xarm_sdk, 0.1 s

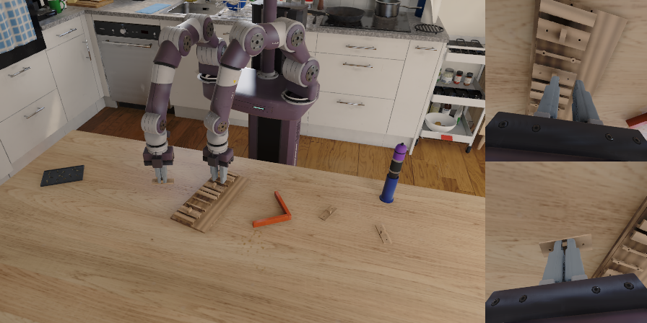R 508 -122 67, 0 -1 -100, -53 85 -1, 7. L 403 48 66, 0 0 -100, -7 100 0, 24. Base. Camera 1260 636 876, -71 -40 -58, -50 87 0
right.set_servo_cartesian([507.6, -122.5, 66.9, -179.6, 0.0, -148.3])
right.set_gripper_position(60)
left.set_servo_cartesian([403.3, 48.4, 65.7, 179.9, 0.1, -175.9])
left.set_gripper_position(214)
base.move(0.0, 0.0, 0.0)

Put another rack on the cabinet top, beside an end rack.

right.set_servo_cartesian([503.9, -88.7, 69.9, -180.2, 0.5, -156.3])
right.set_gripper_position(0)
left.set_servo_cartesian([394.5, 95.6, 71.9, 179.6, -0.6, -166.4])
base.move(0.0, 0.1, 0.0)
